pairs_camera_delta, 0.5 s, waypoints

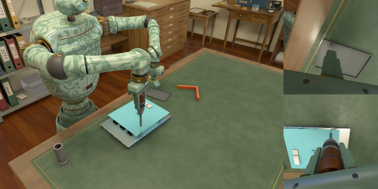R -6 40 939, 2 83 56, -51 49 -70, 38. L 75 -72 1379, 0 84 55, 90 24 -37, 0. Base. Camera 775, -1 -82 -57

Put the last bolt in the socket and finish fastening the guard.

R: position x=+0 y=-1 z=-1 grip=-10 | L: position x=+0 y=+21 z=+23 rotation rx=+1.0 ry=-2.7 rz=-2.3
